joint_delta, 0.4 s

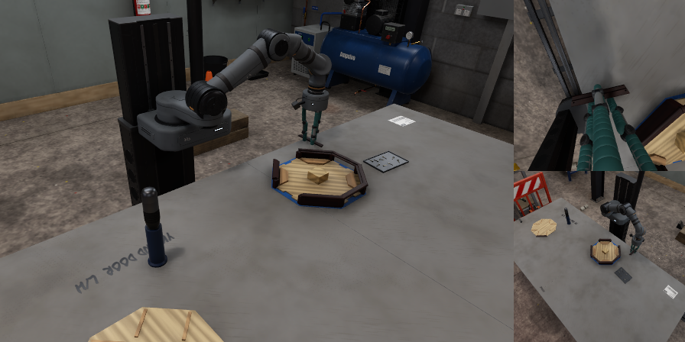R joints -7 -76 53 71 -18 66 -54, 277 479 14, 1 0 -100, 87 49 1, 32. Torso joints 643. Base. Camera 1183 -638 715, -63 58 -52, 66 75 4

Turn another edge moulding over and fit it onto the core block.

R494508472505490530488491
